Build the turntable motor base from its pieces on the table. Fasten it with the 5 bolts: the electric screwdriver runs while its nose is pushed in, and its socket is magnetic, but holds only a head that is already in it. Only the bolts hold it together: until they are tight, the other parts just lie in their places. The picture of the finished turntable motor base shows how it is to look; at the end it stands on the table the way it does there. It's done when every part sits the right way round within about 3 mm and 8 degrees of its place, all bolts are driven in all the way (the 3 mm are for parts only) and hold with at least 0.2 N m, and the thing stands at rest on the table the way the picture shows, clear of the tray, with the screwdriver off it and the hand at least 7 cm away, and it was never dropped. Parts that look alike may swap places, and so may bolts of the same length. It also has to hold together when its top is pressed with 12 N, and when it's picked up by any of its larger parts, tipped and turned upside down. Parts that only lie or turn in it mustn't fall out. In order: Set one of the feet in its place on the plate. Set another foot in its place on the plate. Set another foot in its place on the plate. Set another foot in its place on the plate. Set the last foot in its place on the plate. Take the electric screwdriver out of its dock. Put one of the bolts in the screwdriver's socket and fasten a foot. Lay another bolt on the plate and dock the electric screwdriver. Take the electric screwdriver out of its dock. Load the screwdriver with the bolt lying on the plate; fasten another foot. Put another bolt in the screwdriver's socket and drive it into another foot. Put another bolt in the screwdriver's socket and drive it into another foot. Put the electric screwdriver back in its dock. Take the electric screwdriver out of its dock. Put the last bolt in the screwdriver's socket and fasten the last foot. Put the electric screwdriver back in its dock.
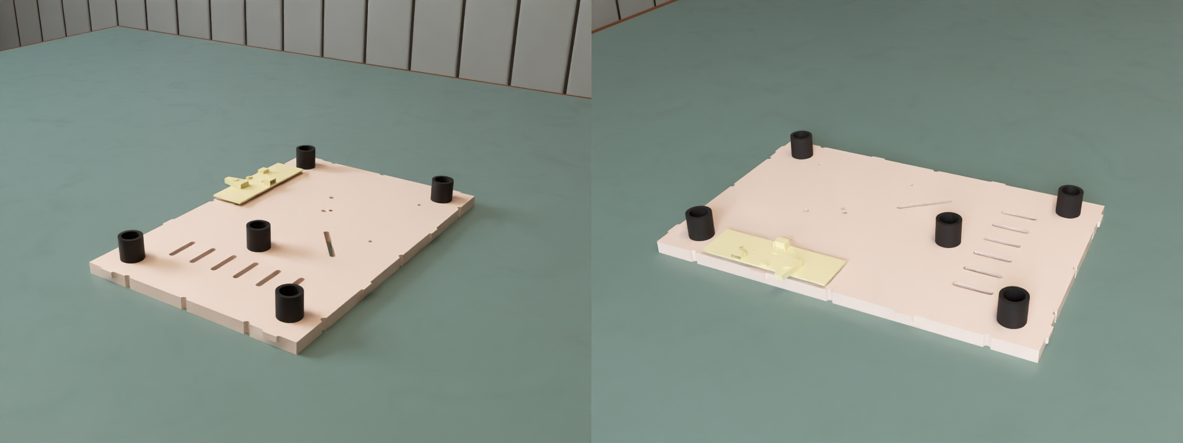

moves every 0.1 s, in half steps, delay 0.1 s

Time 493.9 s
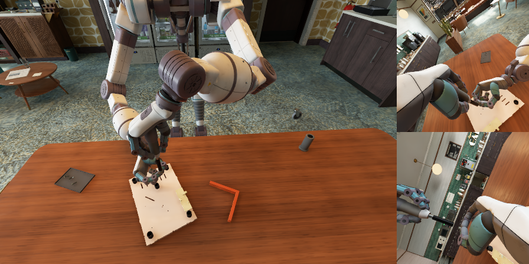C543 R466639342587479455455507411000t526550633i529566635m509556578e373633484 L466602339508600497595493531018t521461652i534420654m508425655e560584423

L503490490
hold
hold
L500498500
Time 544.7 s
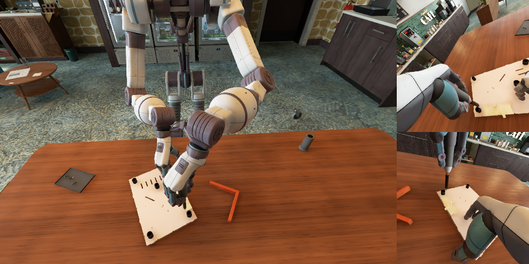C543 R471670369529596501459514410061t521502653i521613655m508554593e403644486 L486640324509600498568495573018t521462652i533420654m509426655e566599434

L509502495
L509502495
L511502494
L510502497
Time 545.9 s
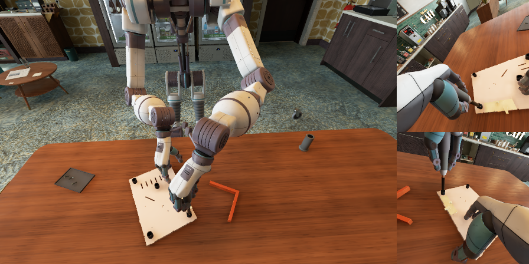C543 R470670369529596501459514410061t521502653i521613655m508554593e403644486 L489645322509600498568495573018t521462652i533420654m509426655e566600435

L500504500
L500500500
L500500500
L500502500
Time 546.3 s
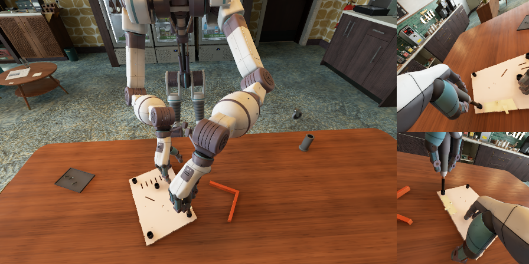C543 R470670369529596501459514410061t521502653i521613655m508554593e403644486 L489646322509600498568495573018t521462652i533420654m509426655e566600435

L498502500
L500498500
hold
hold
hold
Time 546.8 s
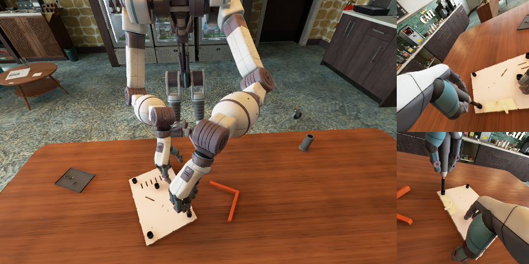C543 R470670369529596501459514410061t521502653i521613655m508554593e403644486 L489646322509600498568495573018t521462652i533420654m509426655e566600435

hold
hold
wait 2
L500500502
L498506502
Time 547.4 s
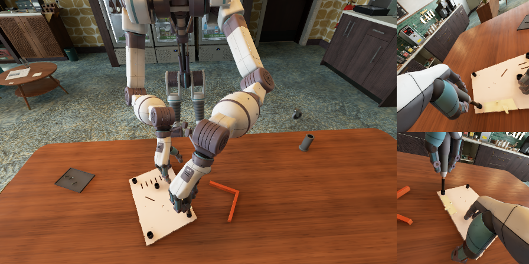C543 R470670369529596501459514410061t521502653i521613655m508554593e403644486 L489646322509600498568495573018t521462652i533420654m509426655e566600435

L498510502
L498514502
L500512502
L500512500t507468487
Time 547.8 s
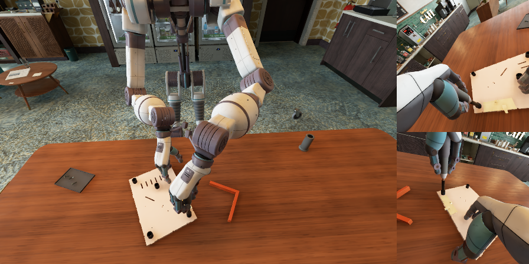C543 R470670369529596501459514410061t521502653i521613655m508554593e403644486 L489648322509600498568495573018t521462652i533420654m509426655e565601435

L502512500
hold
L502508502
hold
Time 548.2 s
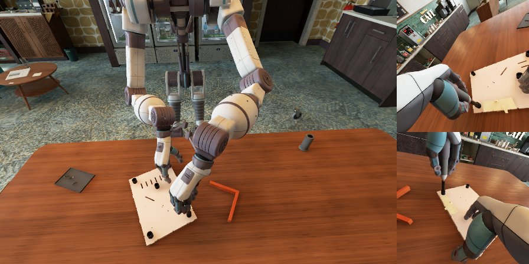C543 R470670369529596501459514410061t521502653i521613655m508554593e403644486 L489649322509600498568496574018t522462652i533420654m509426655e565601436

L501508504500500500500
L498508502t505468488
hold
L498506500
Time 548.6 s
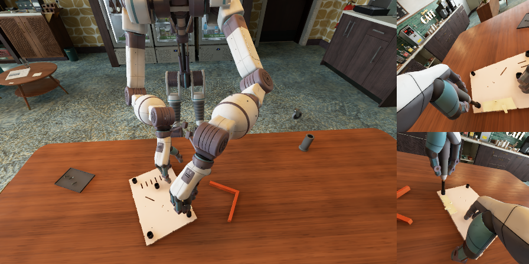C543 R471670369529596501459514410061t521502653i521613655m508554593e403644486 L489650322508600497568496574018t522462652i533420654m509426655e565602436

L498506498
L500508498
hold
L502506502
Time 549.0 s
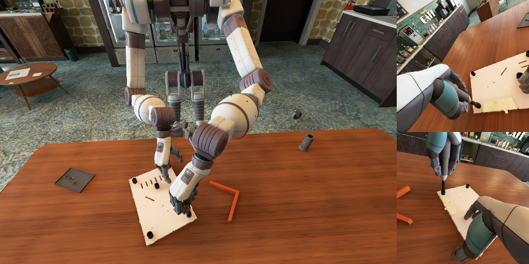C543 R470670369529596501459514410061t521502653i521613655m508554593e403644486 L489650322509600498568496574018t521462652i533420654m509426655e565602436

L502506502
hold
hold
hold
